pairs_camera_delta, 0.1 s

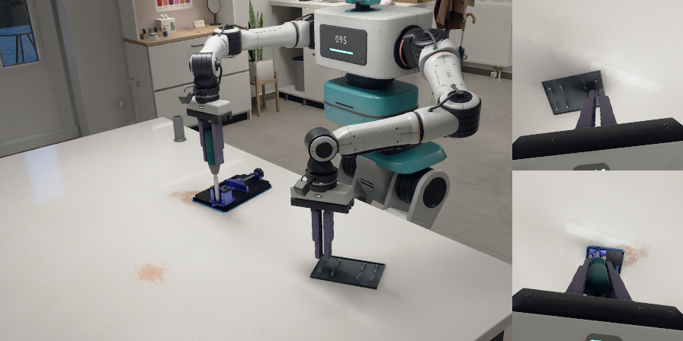R -116 -34 1536, 7 92 39, -73 -22 65, 35. L 151 184 1261, 7 92 38, -90 -11 43, 9. Base. Camera 703, -6 -92 -38

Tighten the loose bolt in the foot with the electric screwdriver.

R: position x=-1 y=+0 z=+0 grip=-10 | L: position x=+0 y=+0 z=+0 grip=+1 | base forward=+0 left=+0 turn_left=+0.0
